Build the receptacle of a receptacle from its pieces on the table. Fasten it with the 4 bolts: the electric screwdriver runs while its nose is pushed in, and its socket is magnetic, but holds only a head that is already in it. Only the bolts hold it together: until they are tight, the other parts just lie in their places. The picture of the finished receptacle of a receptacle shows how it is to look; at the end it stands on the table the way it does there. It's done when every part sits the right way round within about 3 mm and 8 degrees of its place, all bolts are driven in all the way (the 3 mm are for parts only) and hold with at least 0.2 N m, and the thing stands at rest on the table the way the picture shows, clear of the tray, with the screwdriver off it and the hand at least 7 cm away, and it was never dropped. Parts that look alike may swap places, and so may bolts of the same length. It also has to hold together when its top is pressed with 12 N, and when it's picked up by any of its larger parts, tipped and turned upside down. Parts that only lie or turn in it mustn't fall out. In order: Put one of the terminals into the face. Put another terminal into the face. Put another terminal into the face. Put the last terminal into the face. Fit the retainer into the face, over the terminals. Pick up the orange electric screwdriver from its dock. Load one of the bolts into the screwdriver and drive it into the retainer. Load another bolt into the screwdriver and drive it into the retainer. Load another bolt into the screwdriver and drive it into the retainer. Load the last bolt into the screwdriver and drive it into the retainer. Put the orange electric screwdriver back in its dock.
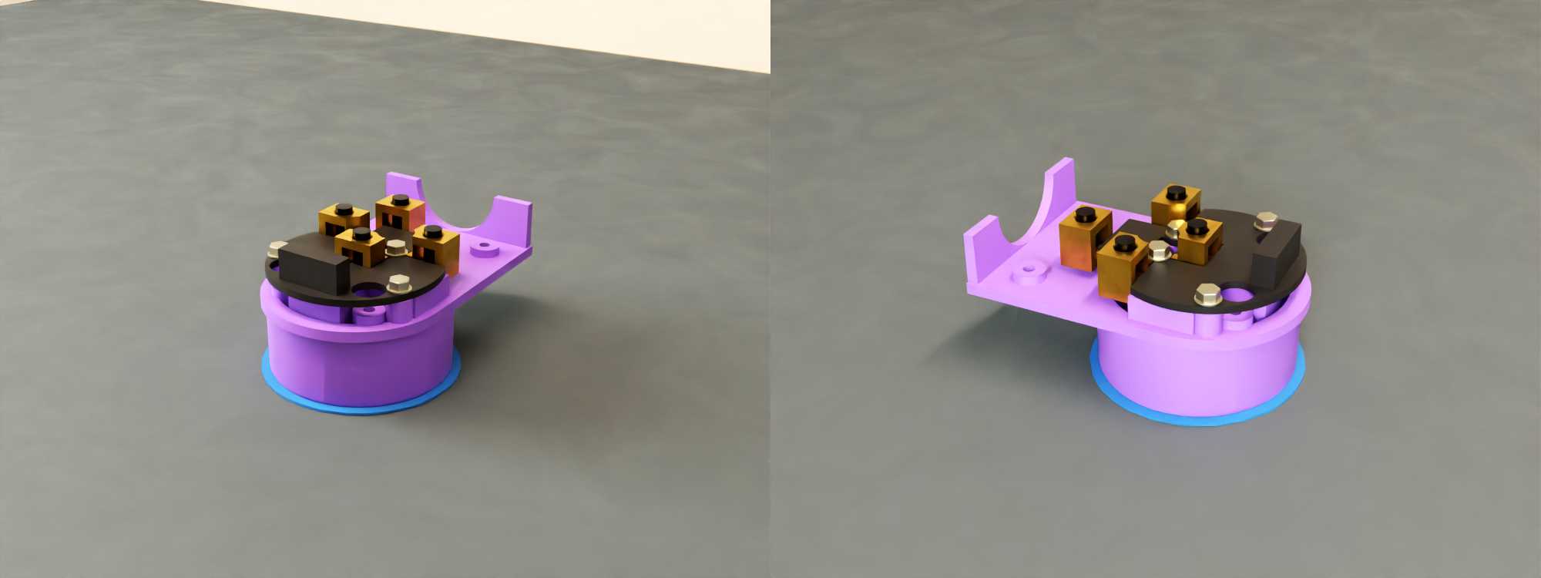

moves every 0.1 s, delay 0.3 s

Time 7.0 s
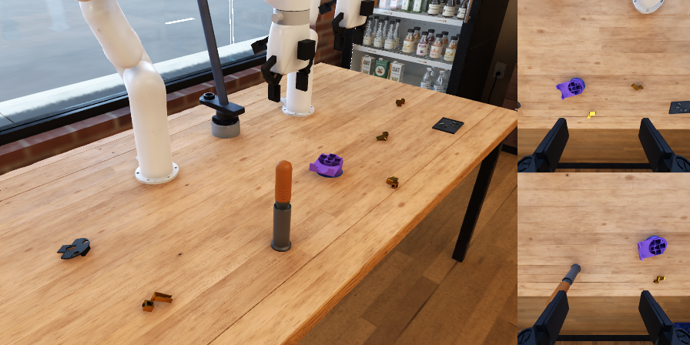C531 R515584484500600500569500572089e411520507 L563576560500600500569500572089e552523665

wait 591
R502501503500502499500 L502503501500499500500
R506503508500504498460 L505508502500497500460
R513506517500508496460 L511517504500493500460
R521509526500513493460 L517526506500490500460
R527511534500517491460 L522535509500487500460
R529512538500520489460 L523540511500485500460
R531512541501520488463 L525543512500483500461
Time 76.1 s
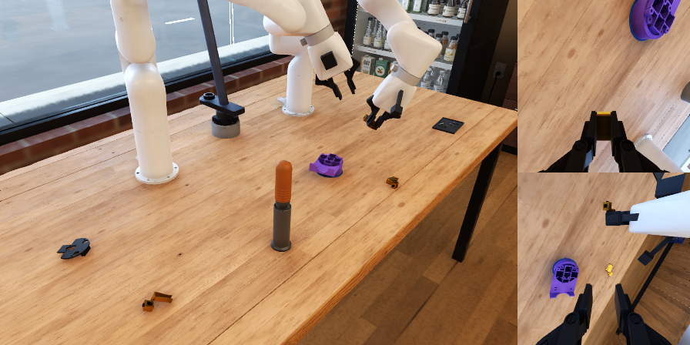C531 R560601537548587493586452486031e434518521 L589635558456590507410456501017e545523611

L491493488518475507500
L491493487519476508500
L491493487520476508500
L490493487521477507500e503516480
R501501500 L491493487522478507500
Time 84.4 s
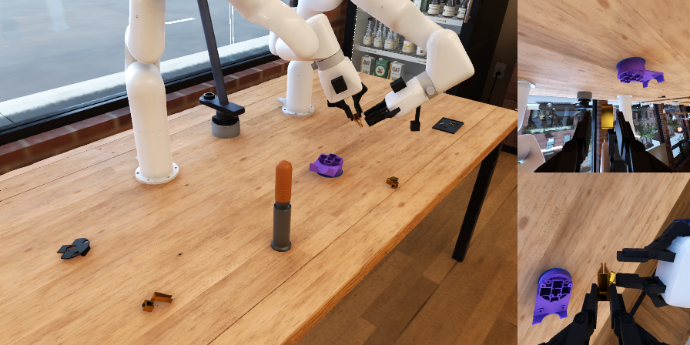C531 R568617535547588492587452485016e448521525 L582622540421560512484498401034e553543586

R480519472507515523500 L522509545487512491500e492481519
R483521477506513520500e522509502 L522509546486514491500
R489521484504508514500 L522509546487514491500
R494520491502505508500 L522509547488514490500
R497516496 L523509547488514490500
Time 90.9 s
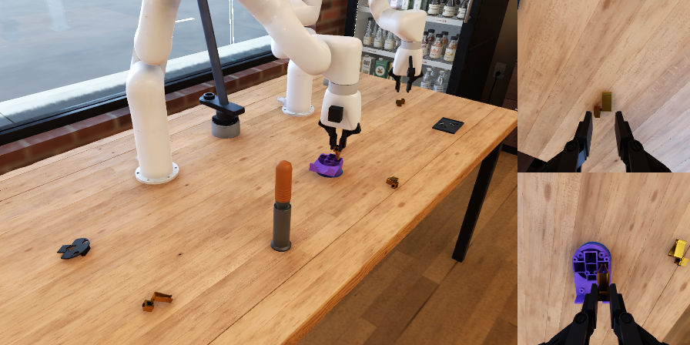C531 R554633518502600503588499452016e458526523 L643641655501600500401501514031e559521629

R499504500
R500505501
R500507500
R501505499
R501504499
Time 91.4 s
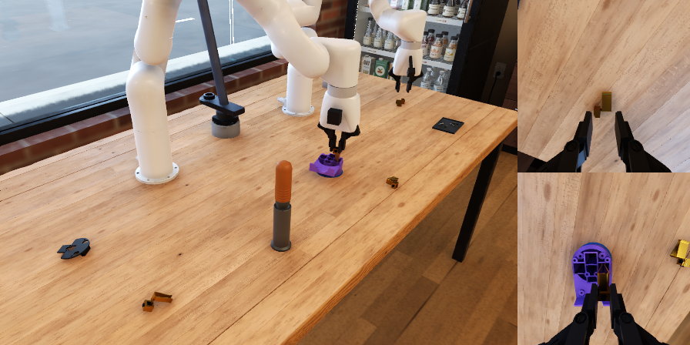C531 R554635518503600504588500452016e458526523 L643641655501600500401501514031e559521629

R500505500
R500506500
R500506500
R499506500
R500505499
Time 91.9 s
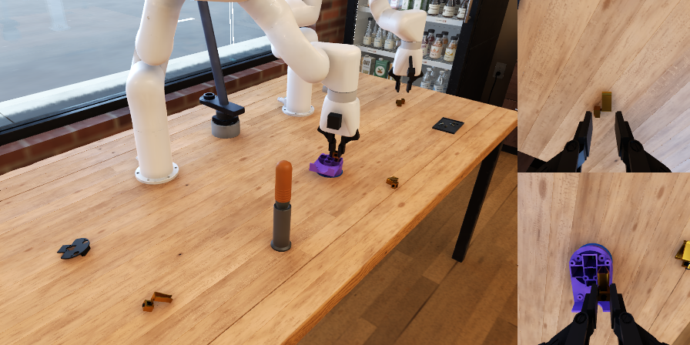C531 R554638518502600504588500452016e460527523 L643641655501600500401501514031e559521629

R499506499
R500505499
R500505499
R500505499
R499504500
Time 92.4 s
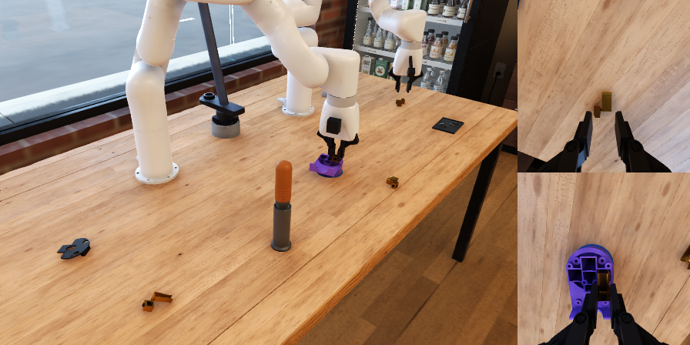C531 R554641518502600505588500452016e461527523 L643641655501600500401501514031e559521629

R499503500
R499502500
R499503500
hold
R499502500
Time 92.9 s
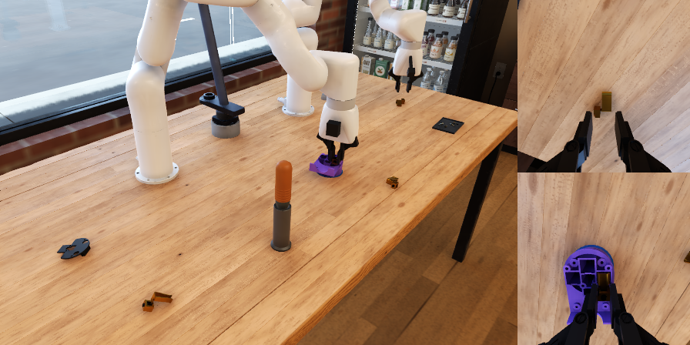C531 R554643518503600505588500452016e462528523 L643641655501600500401501514031e559521629

hold
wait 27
R499500500499500500514
R499500500499500500507
R500500500500500501500
R501499500
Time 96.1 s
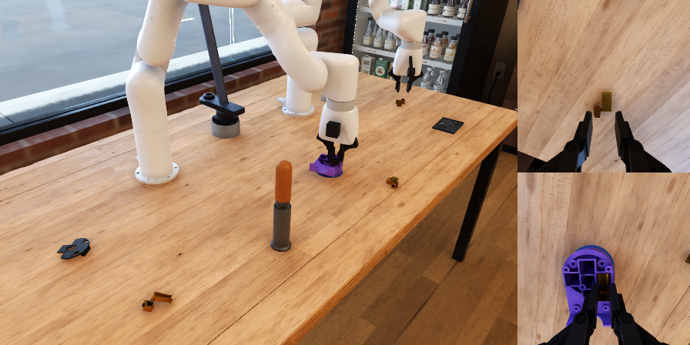C531 R554644518503600504588500452016e463528524 L643641655501600500401501514031e559521629

hold
hold
hold
hold
hold
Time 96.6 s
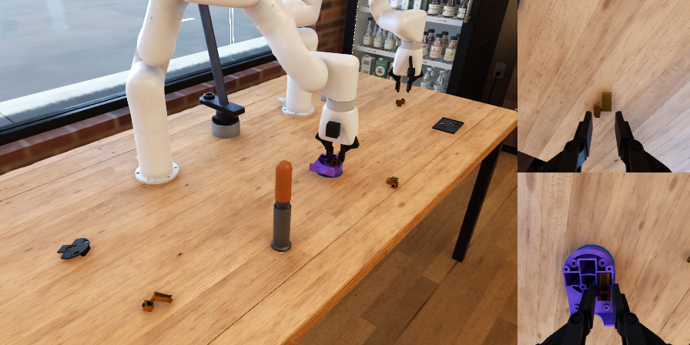C531 R554644518502600504588500452023e463528524 L643641655501600500401501514031e559521629

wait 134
L500501500
L499506499
L497514499
L496522497499501500500
L496524498
L497522499
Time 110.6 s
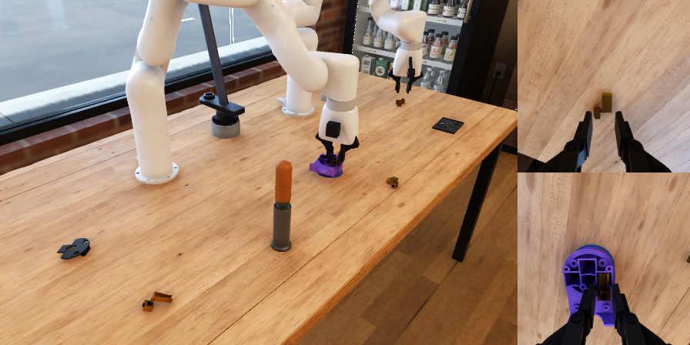C531 R554644518502600504588500452023e463528524 L642643654501600500401501514031e559521629

L498517501
L500512500e509506492
L500507499
L500503499
hold
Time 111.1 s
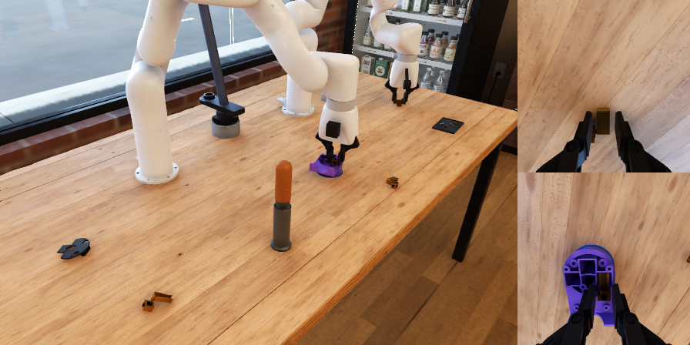C531 R554644518502600504588500452023e463528524 L641653654501600499401501515031e567525624

hold
L500500500500500500469
hold
hold
hold
hold
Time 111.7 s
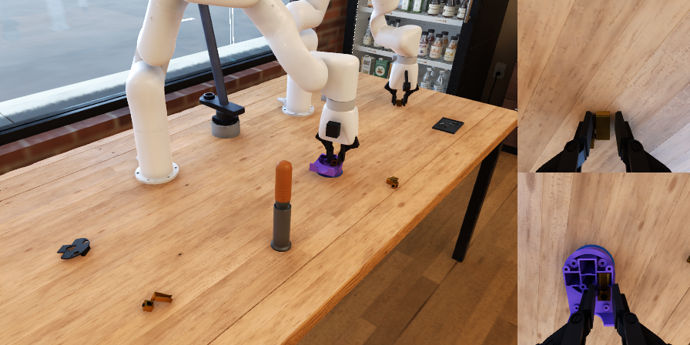C531 R554644518502600504588500452023e463528524 L641655654501600499401501515031e568526622

hold
hold
hold
hold
hold
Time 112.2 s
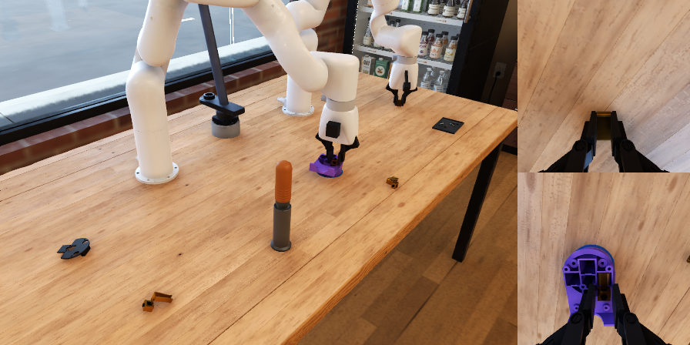C531 R554644518502600504588500452023e463528524 L641655654501600499401501515017e568526622

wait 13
L500498500
L500493500
L499486499
L498479497500498500500
L494477490499494502500
L489478481497488504500
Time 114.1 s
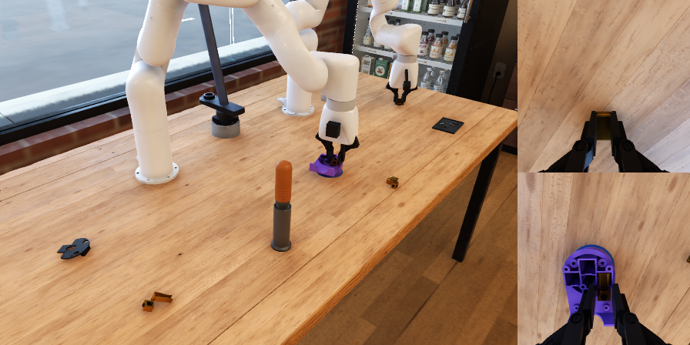C531 R554644518502600504588500452023e463528524 L641653654501600499401501515017e567525623

L482484471495482507500
L477488463494476508500
L473491457494472510500
L471493456495471512500
L472492455496472512500
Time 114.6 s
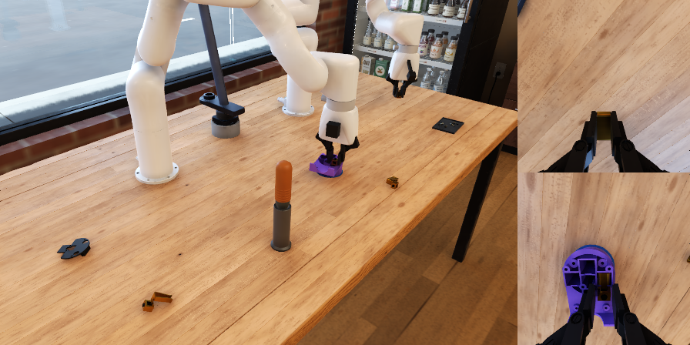C531 R554644518502600504588500452023e463528524 L635643644496600494400496494017e555520632

L472492456497472513500
L472493455497471514500e494501514
L472493454497472514500
L472493453498472515500
L475492456499473515500
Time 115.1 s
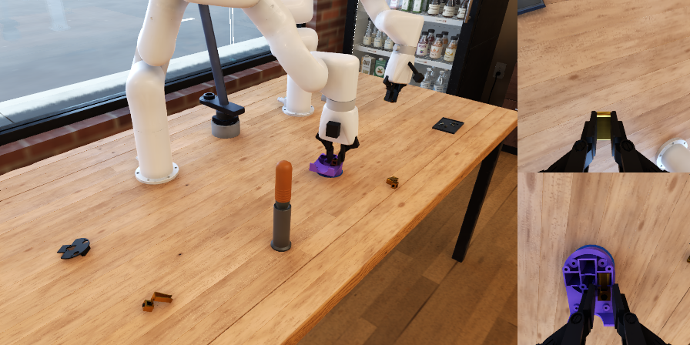C531 R554644518502600504588500452023e463528524 L621639621482596481419474447017e547519651

R500497500 L473492455500473517500
R500493500 L471493456501474518500
R501485501500500499500 L470493455501474518500
R500479501501501499504 L471492457502475518500
R501471505504503497500 L473491457503476519500
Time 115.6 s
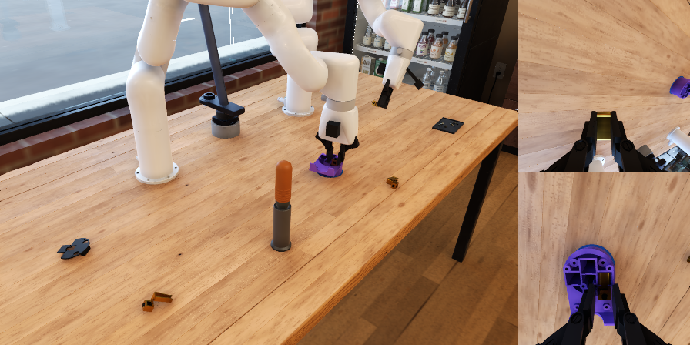C531 R554643518502600504588500452023e463528524 L606635597469589467465457417017e545519653

R502464510506505495500 L472492456504476520500
R504460518509506492500 L473492457504476520500
R506458524512508491500 L474491457504478521500
R508458525514510490500 L474491455505478522500
R510458526514510490500 L475493456506479522500
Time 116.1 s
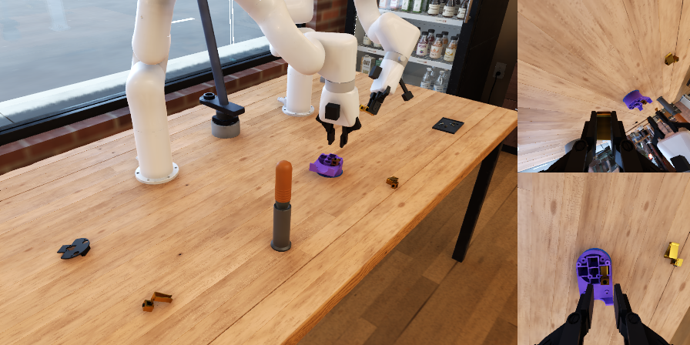C531 R554629521509599510585498447027e455524522 L590631574457578455520460411017e546518648

R508467525513508491500 L476494459506481522500
R508476522512507493500 L477494462506483521500
R508492519509505495500 L483494469505486516500
R509505516505503497500 L488496479503491511500
R507513511502501499500 L495497489501495506500
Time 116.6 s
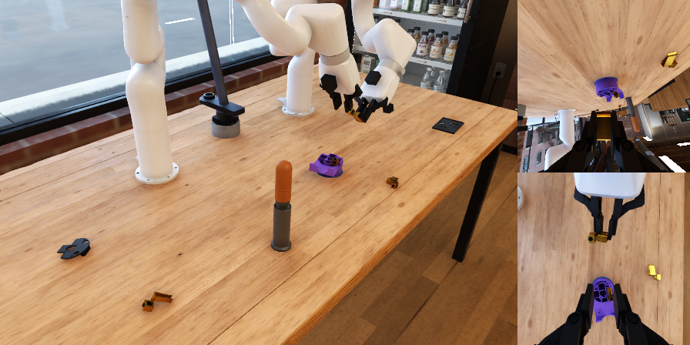C531 R559609534529591530575498434027e442520521 L577627551447564445563487423017e547518637

R505511506 L498499496
R503506504
L501500500
hold
hold
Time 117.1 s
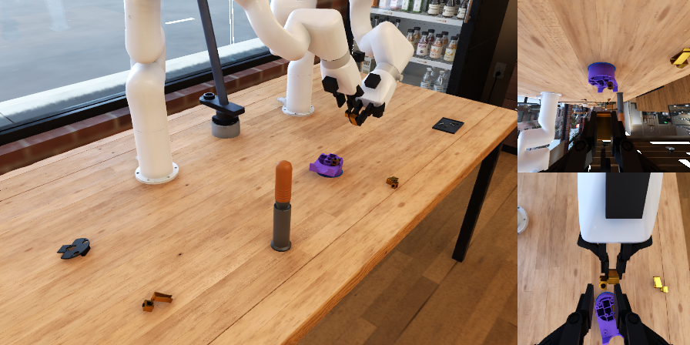C531 R562611540533588534572500431027e444520522 L572625543444559442572500431017e547518632

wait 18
R501502501
R503505503501500500500
R505508505
R506510505
R505509504501500500500
